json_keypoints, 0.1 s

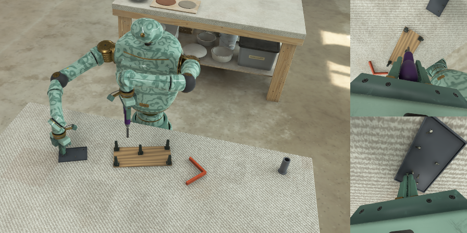R 585 -327 15, 0 0 -100, 43 90 0, 2. L 522 15 309, 0 -1 -100, -82 -57 0, 35. Base. Camera 1794 445 1441, -76 -12 -65, -21 98 7
{"right": {"points": [585.0, -327.5, 135.0, 580.5, -337.0, 15.0, 589.7, -317.5, 15.0]}, "left": {"points": [521.4, 16.1, 429.1, 499.0, -0.8, 309.2, 544.2, 30.8, 309.0]}, "base": [0.0, 0.0, 0.000]}

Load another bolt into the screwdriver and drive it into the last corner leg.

{"right": {"points": [584.2, -327.7, 140.8, 579.9, -336.0, 20.7, 588.4, -317.9, 20.8]}, "left": {"points": [521.4, 15.9, 430.0, 503.1, 1.9, 310.1, 540.1, 27.7, 309.9]}}
